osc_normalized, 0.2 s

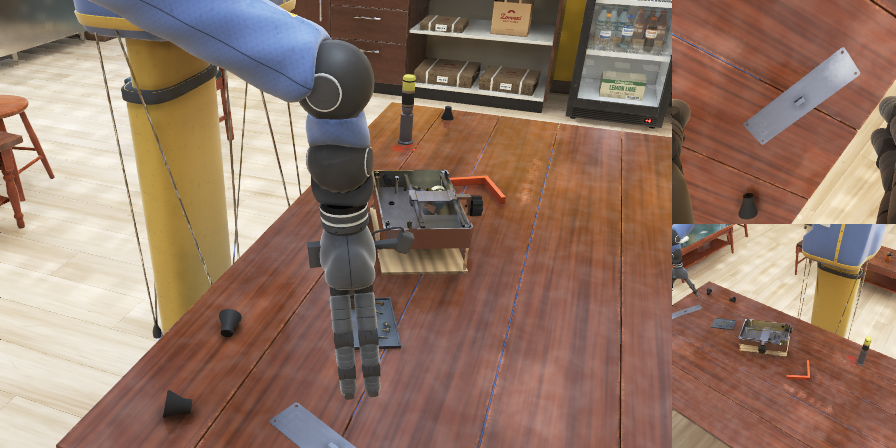R 639 -792 190, 8 3 -100, 39 -92 1, 152, tips 0 -91 177, 15 90 178, -15 91 178. Base. Camera 850 -1467 757, -29 82 -48, 94 34 1

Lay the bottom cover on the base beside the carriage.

[0.000, -0.008, -0.012, 0.002, 0.002, 0.097, -0.96, 0.000, 0.040, 0.019, 0.000, -0.032, 0.013, 0.000, -0.034, 0.013, 0.000, 0.000, 0.000]
